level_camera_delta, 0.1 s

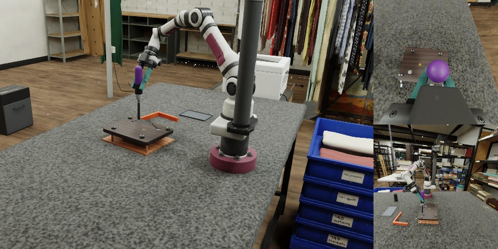R -188 376 1415, -31 82 -48, -84 0 54, 32. Camera 587, 2 36 93, 100 -4 0

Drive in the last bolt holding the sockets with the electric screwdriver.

R500498500500500500468
